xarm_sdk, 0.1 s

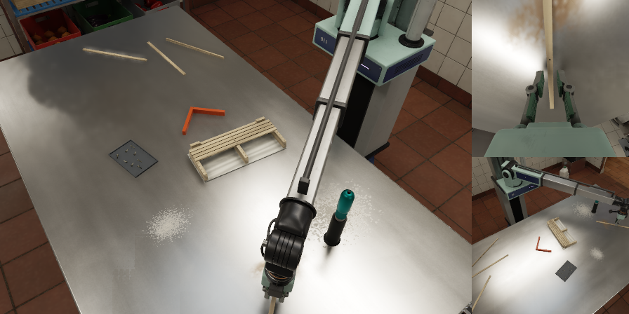R 902 565 36, 1 0 -100, -64 77 -1, 24. Base. Camera 1202 821 987, -38 -54 -75, -82 58 0
arm.set_servo_cartesian([902.1, 565.1, 35.9, -179.6, 0.3, -140.4])
arm.set_gripper_position(209)
base.move(0.0, 0.0, 0.0)

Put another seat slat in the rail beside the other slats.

arm.set_servo_cartesian([901.7, 562.9, 22.9, -179.6, 0.3, -140.4])
